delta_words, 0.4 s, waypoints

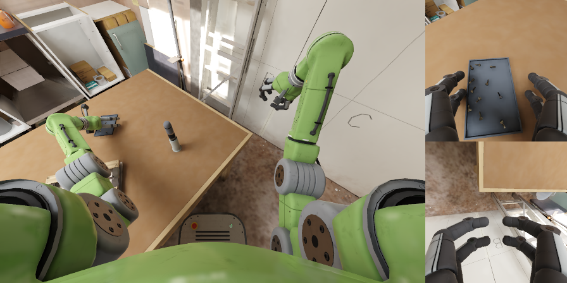R 229 408 452, -14 90 40, -79 -35 50, 20, tips 18 -18 131, 18 18 131, -18 18 131, -18 -18 131. L -599 643 530, -1 74 67, 100 0 2, 112, tips 18 64 146, 18 -64 147, -18 -65 146, -18 64 147. Base. Head 0 58. Camera 1429, 0 85 53, 100 0 0

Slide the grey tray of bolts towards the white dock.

R right 0 tipaway 0 close 1t500500500i500500500m500500500r500500500 L right 3 up 43 tipaway 0 open 1t500500500i500500500m500501500r500500500 B500500500
